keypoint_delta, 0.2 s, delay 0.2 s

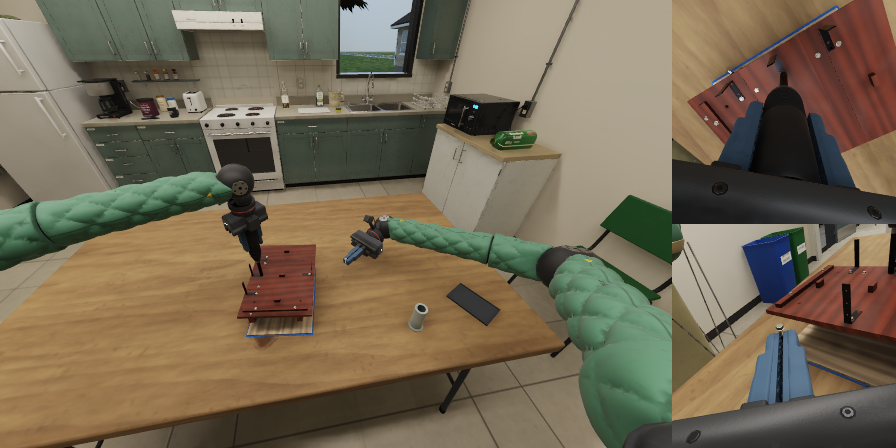R 40 565 557, -71 14 -69, -70 1 71, 2. L -254 475 539, -1 100 1, 66 0 76, 36. Base. Camera 1491, 0 60 80, 100 0 0

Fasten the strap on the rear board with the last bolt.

R499501501498499503504499496 L502477501494499493507499508 B500500500
